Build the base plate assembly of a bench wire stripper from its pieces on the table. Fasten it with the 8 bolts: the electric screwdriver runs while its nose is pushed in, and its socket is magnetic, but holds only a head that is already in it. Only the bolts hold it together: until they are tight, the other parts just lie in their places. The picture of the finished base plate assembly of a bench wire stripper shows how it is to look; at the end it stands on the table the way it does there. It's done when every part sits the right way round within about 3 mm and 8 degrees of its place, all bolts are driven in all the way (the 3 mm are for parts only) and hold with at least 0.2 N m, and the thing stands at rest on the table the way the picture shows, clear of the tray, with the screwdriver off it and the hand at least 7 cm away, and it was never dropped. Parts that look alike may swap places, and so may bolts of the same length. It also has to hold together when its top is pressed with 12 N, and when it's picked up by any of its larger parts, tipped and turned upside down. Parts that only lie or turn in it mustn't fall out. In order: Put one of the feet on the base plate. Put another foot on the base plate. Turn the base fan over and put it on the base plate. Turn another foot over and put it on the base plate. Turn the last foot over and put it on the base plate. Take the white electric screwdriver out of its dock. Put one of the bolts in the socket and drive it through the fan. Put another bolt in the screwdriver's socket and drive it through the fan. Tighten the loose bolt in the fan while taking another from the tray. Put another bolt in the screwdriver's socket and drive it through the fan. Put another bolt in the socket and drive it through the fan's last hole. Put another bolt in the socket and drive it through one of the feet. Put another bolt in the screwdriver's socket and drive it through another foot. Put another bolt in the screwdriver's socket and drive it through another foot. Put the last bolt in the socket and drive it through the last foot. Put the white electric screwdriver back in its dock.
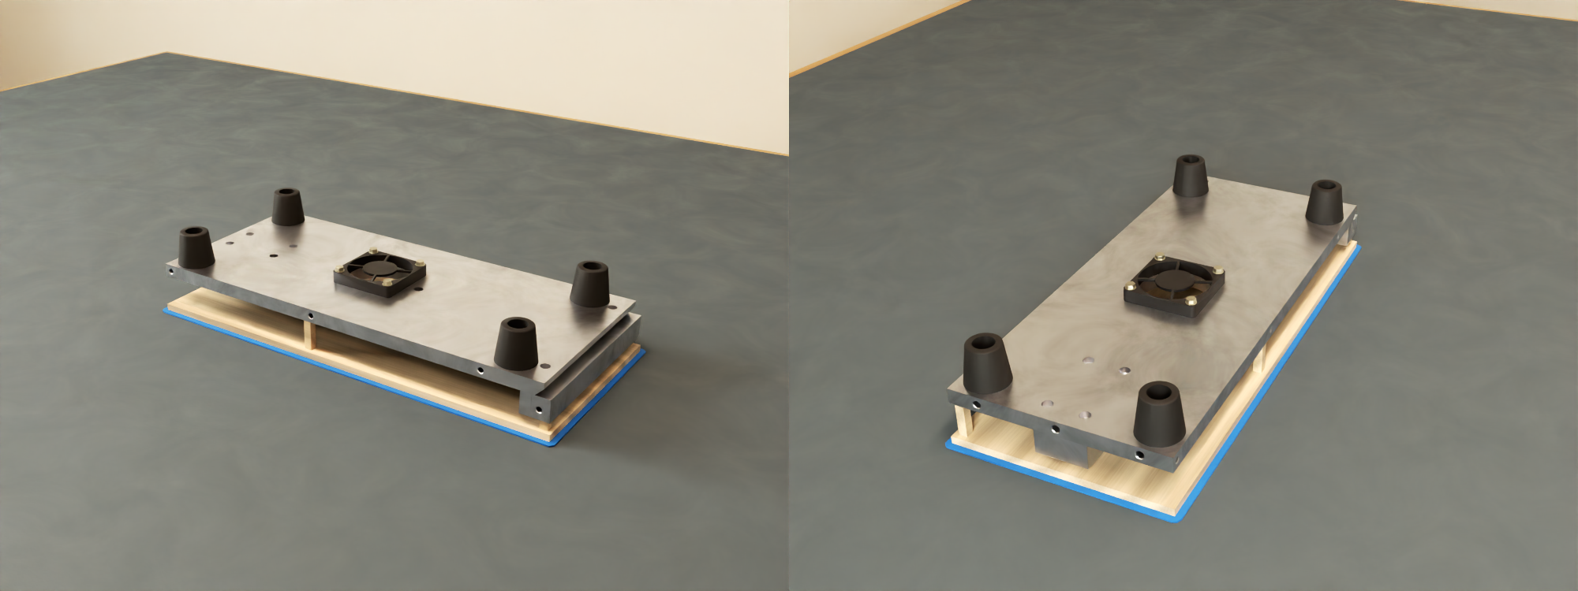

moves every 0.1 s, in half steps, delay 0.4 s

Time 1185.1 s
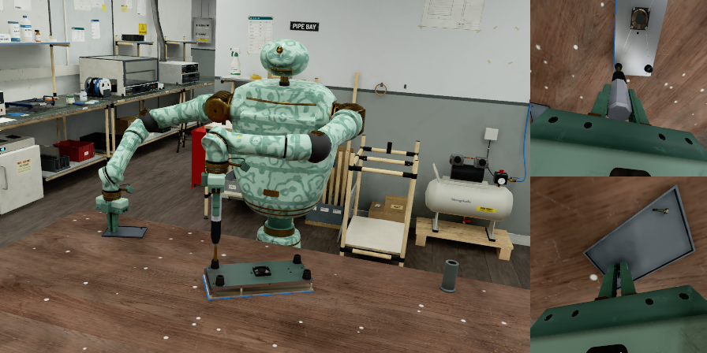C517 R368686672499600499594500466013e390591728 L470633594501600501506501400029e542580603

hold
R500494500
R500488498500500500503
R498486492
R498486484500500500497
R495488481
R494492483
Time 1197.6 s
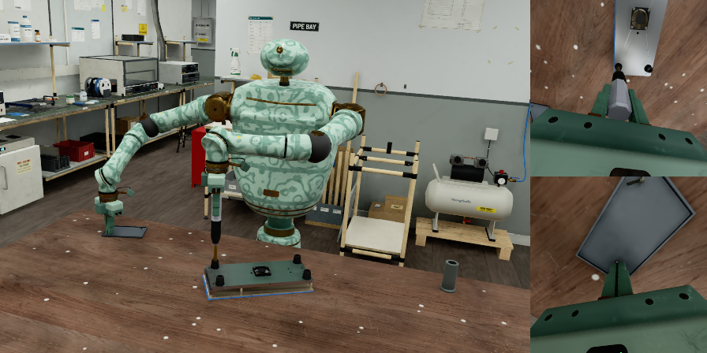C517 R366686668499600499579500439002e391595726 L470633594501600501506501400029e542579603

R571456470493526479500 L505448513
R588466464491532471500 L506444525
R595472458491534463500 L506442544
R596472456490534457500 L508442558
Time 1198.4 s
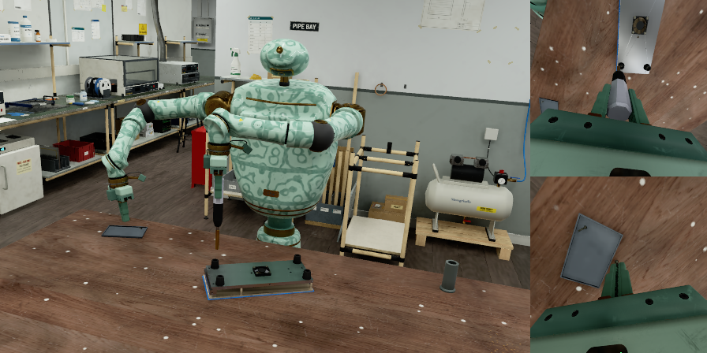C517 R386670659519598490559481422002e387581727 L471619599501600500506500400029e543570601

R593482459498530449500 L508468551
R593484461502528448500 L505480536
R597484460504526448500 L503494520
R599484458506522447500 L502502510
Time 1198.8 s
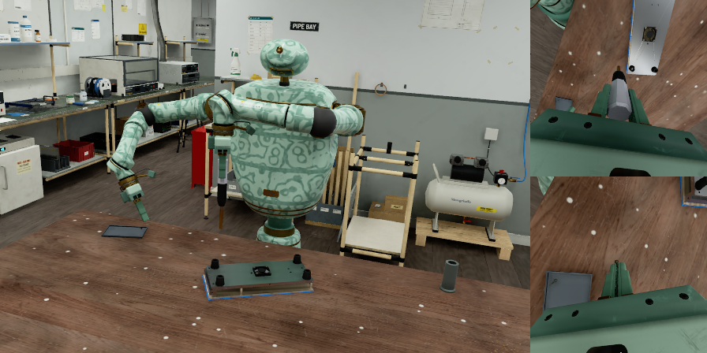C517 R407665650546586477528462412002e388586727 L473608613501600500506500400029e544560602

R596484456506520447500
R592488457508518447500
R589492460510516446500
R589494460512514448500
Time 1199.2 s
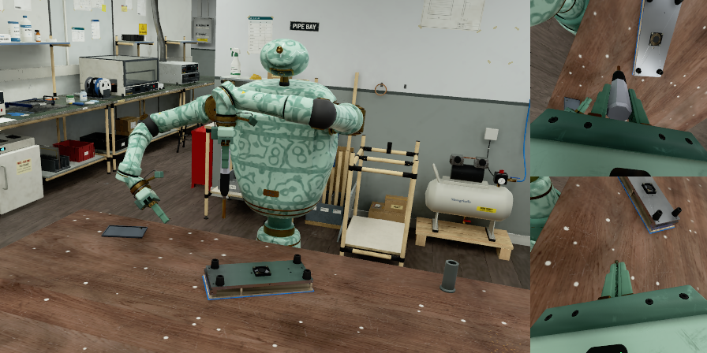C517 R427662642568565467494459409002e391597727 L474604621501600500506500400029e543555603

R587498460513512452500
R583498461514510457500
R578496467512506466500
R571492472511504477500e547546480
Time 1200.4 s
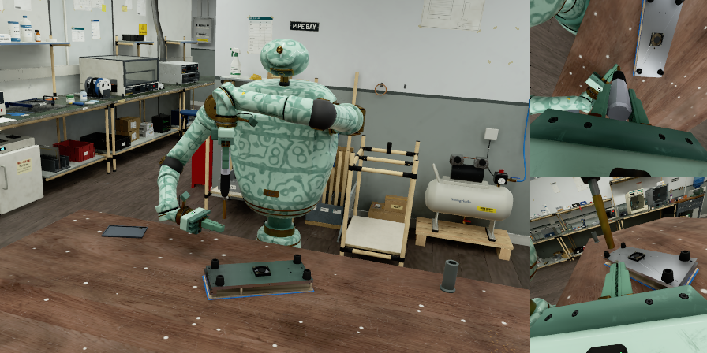C517 R474657621589509455455500411002e415632715 L474604622501600500506500400029e543555603

hold
hold
hold
hold
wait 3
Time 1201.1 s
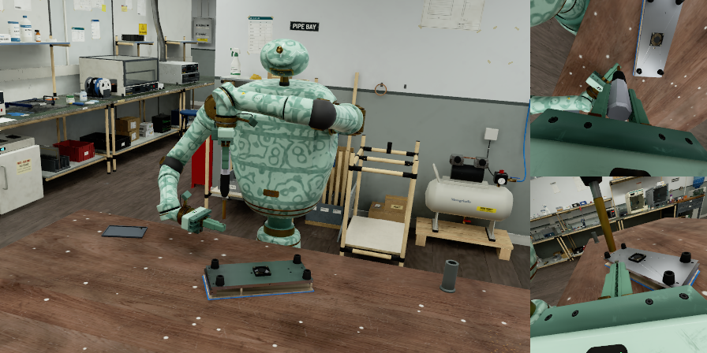C517 R475657621589509455455499411002e415632715 L474604622501600501506500400029e543555603

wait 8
L500500502
L500504502
L500508500
L500508500
L500506500
L500506500
L500506500
L500508500e500514498
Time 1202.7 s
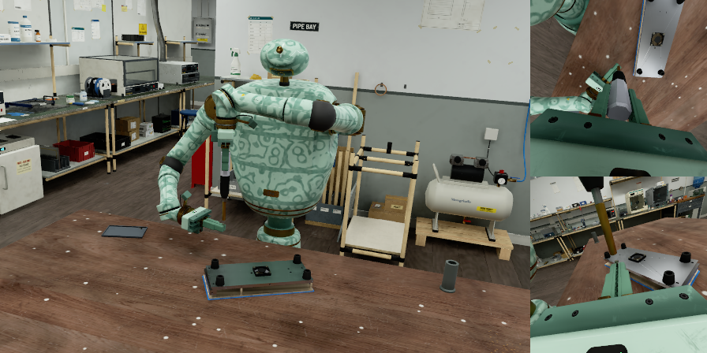C517 R475657621589509455455499411002e415632715 L474606622501600501506501400029e543556602

L502508500
L500506500
L500504500
L500506502
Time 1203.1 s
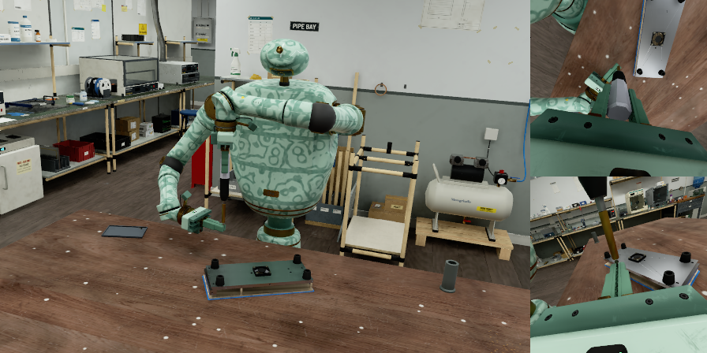C517 R475657621589509455455499411002e415632715 L474608621501600500506500400029e543558602

L502506501
R502494500500500498500 L502508501
L500508502
L500508502
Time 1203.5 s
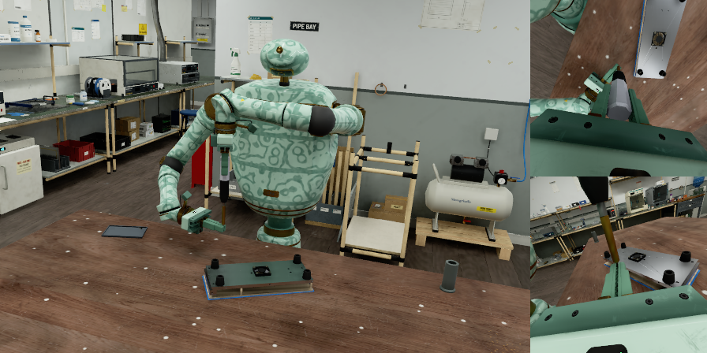C517 R475657621589510456455500411002e415632715 L474609621501600501506501400029e543560602

L500508502
hold
hold
hold
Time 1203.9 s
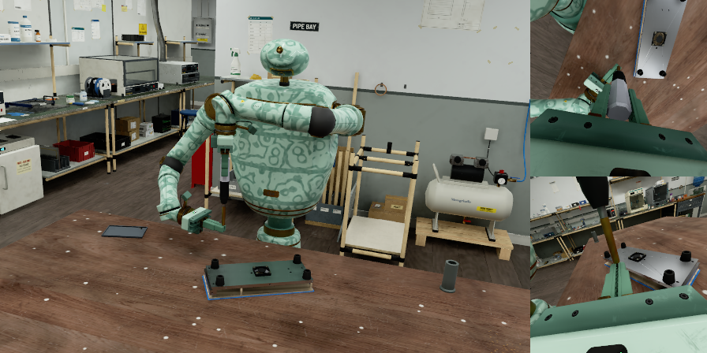C517 R475657621589510455455500411002e415632714 L474610621501600501506500400029e543560602

hold
hold
hold
hold
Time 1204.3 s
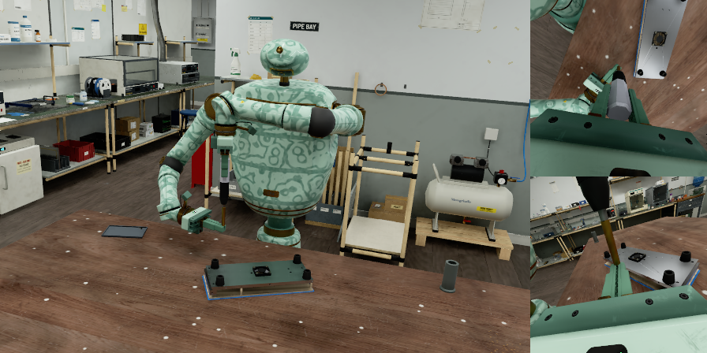C517 R475657621589510455455500411002e415632714 L474611621501600500506500400029e543561602

hold
hold
hold
hold
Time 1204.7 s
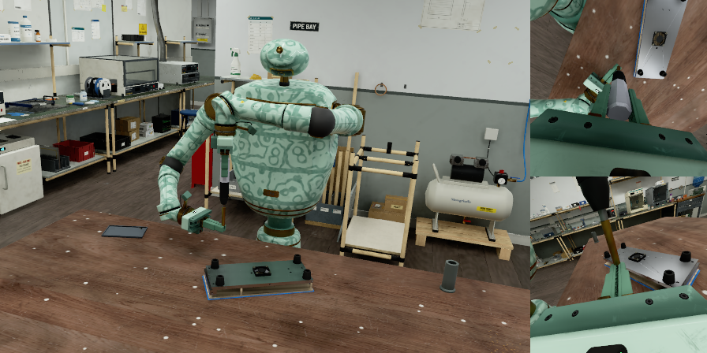C517 R475657621589510455455500411002e415632714 L474611621501600500506500400029e543561602

hold
hold
hold
hold
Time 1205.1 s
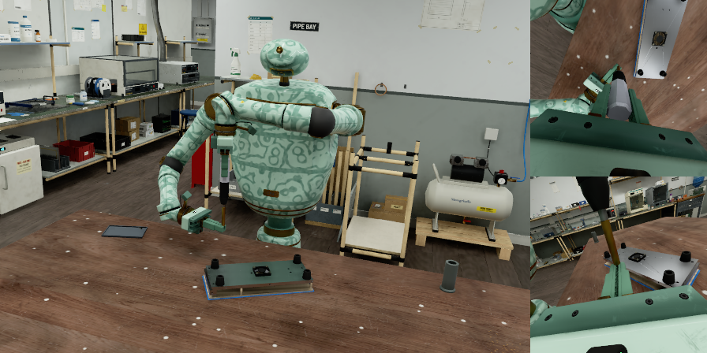C517 R475657621589510455455500411002e415632714 L474611621501600501506500400029e543561602

hold
hold
hold
hold
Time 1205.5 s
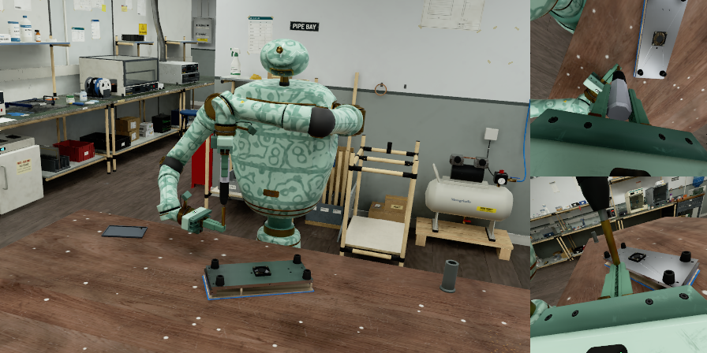C517 R475657621589510455455500411002e415632714 L474611621501600500506500400029e543561602

hold
hold
hold
hold
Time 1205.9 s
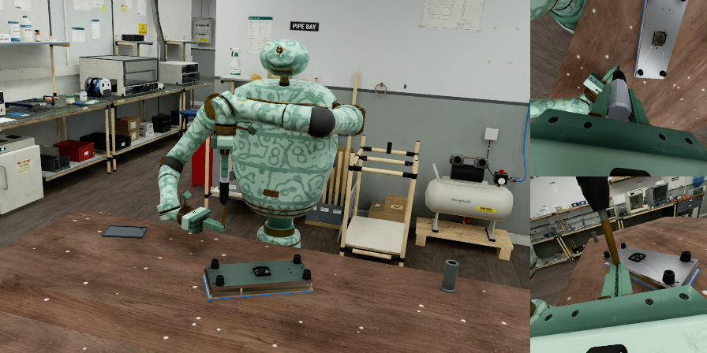C517 R475657621589510455455500411002e415632714 L474611621501600501506500400029e543561602

hold
hold
hold
hold
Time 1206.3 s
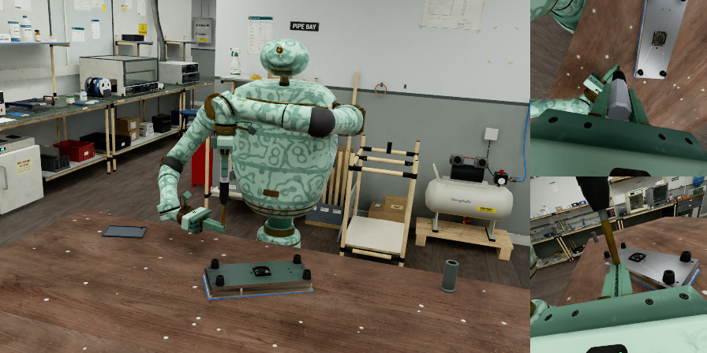C517 R475657621589510455455500411002e415632714 L474611621501600501506500400029e543561602

hold
hold
R500496502500500498514
R500496502500500498508
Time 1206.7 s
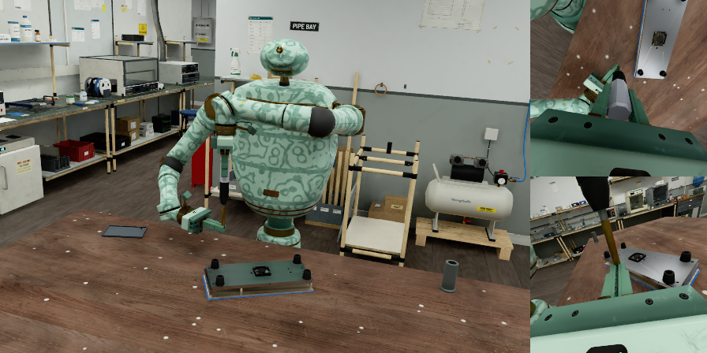C517 R475657621589510455455500411002e415632714 L474611621501600501506500400029e543561602

hold
hold
R502498500
hold
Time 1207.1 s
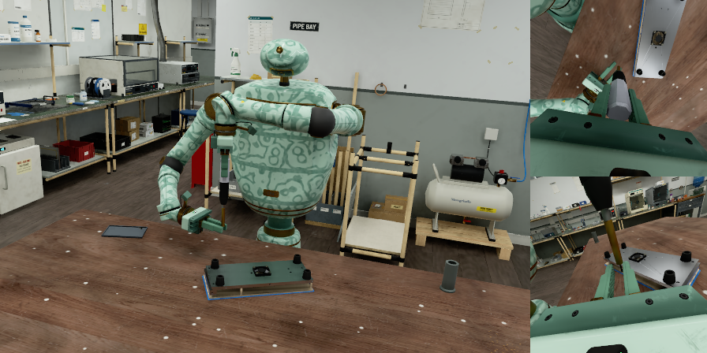C517 R475657621589509455455500411015e415632715 L474611621501600499506499400029e543561602

hold
hold
hold
L502500501
R500496500 L503494503
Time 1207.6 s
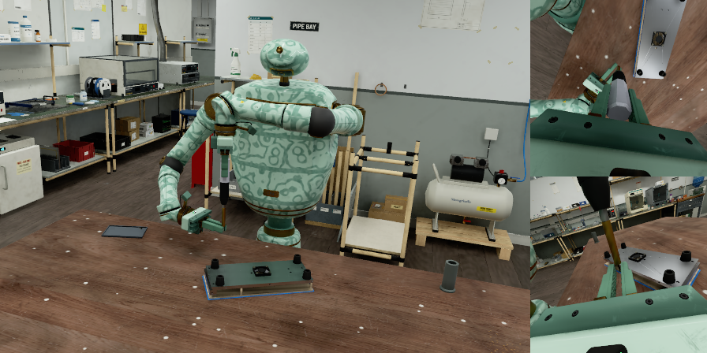C517 R475657621589509455455500411010e415632715 L474611621501600500506500400029e543561602

R495496503 L503482503
R488496509 L504470501
R472498519 L506458499500496500500
R453496528501500504500 L513456493498490500500
R439496537505498511500 L535470481498478500500
R430496544509498520500 L558488469500464500500
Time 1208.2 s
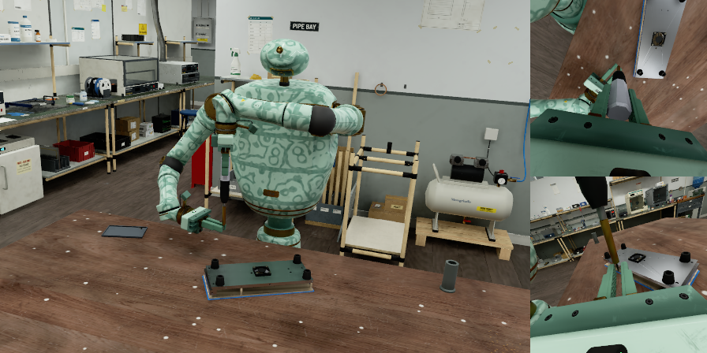C517 R474656621589509455455500411010e415632715 L474609622501600501506500400029e543560602

R426500553516500533500 L577500461502450500500e580490474
R423500558521500544500 L584506457500444500500
R420504561524500550500 L586510454500442500500
R418508561524498550500 L587516450500440500500
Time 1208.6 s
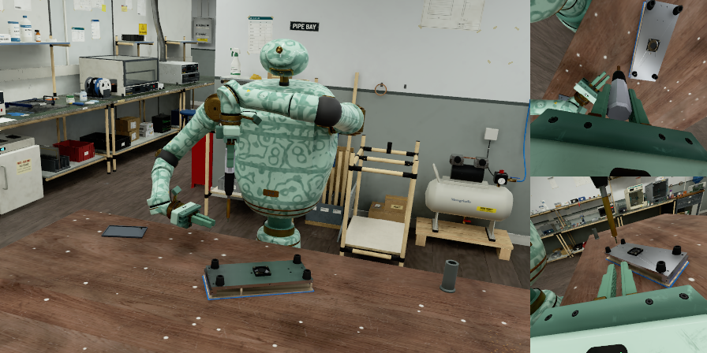C517 R463656628589515456456500410010e410627720 L479602619500600500518500402029e547553601

R416512562524498550500 L584518447500440500500
R414516562525498552500 L582520447500442498500
R415520566525500552500 L587518450501442498500
R414522568524500550500e484390483 L590516454500442500500e590508507
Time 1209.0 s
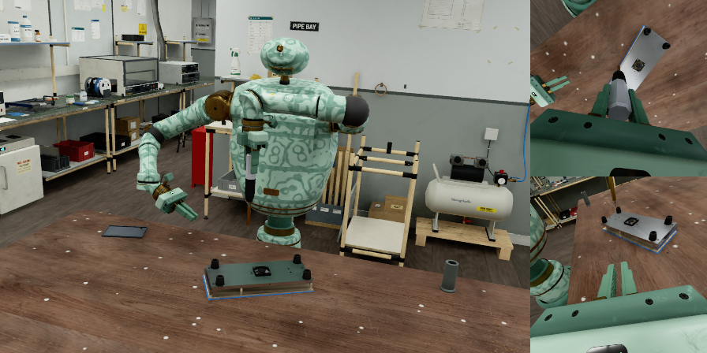C517 R446656640578549461455499411010e396605727 L497604609500600500556500417029e565551596

R414526568526498549500 L592516453500442500500
R413526564527498551500 L591518451500442500500
R409526565525498552500 L585520451500442498500
R411526567524500548500e501456479 L577526454500446498500
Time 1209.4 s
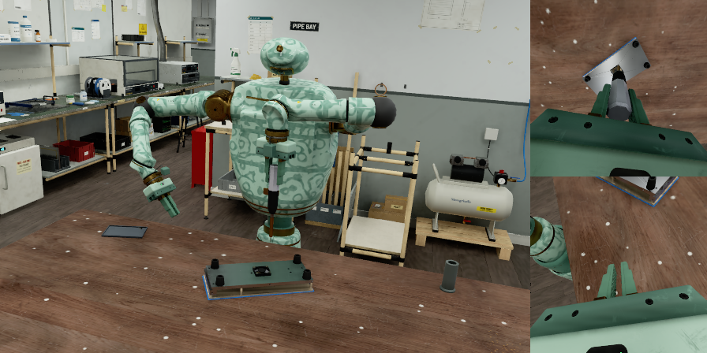C517 R428660653554580473456499410010e387578728 L515609598500600501586500449029e585551596

R415528564521500542500 L559532465500460500500
R420530561517500535500 L541536476500474500500
R426530553511500522500 L520530491500486500500
R439536546507500511500 L506524501
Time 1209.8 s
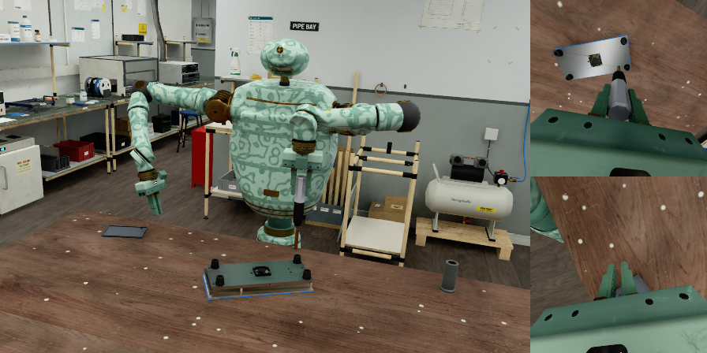C517 R409665667521597490457500410010e386562724 L534614588500600500599500489029e603553599

R458542531 L501512504
R478544518
R492534508
R499522504
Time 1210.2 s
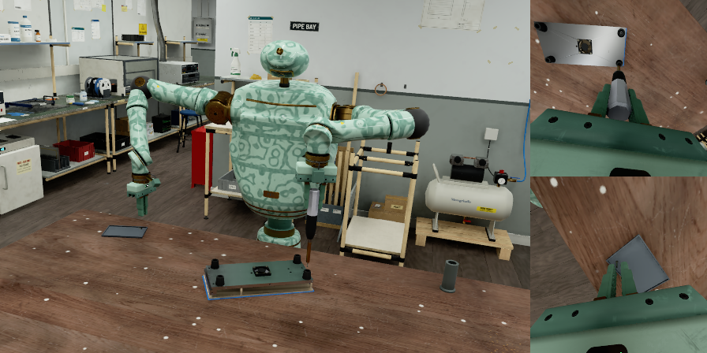C517 R393672679501600500457500410010e386558721 L541621583499600500600501507029e611558601

R500510502
hold
R500500500
hold
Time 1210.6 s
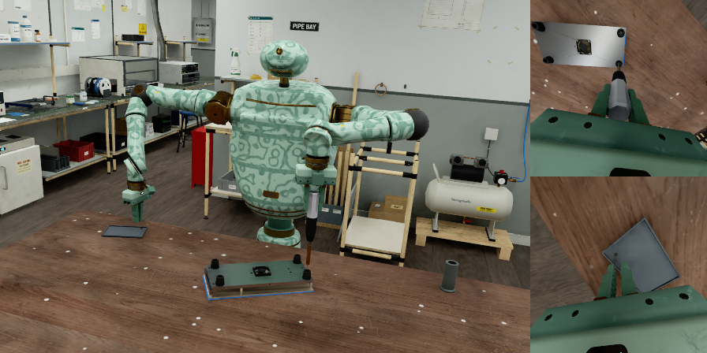C517 R389680682500600501457500410010e386565724 L541623584499600500600501506029e611559601

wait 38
L500500500
L500504502
L500506502
L502508501
L502508501
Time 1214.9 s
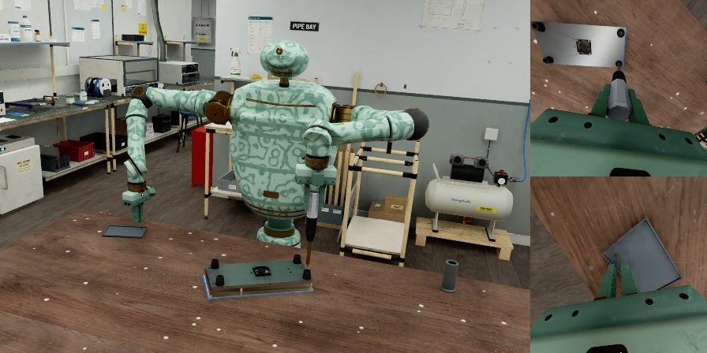C517 R389681682500600501457500410010e386567725 L541623584499600500600501506029e611559601

L503506503
L501506504
L500508502
L500506502
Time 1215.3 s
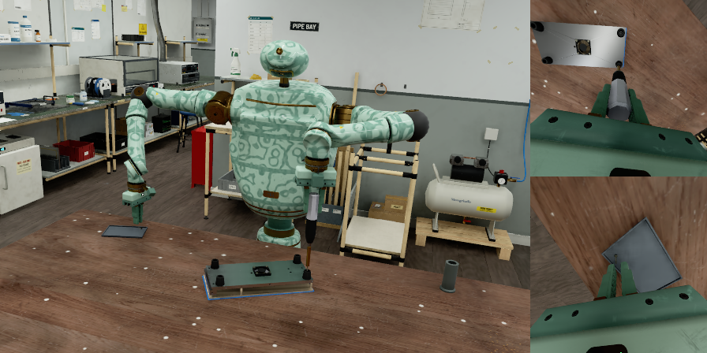C517 R389681682500600501457500410010e386567725 L541624584499600500600501506029e611560601

L500504502
L500504502
L500506500
L500506500
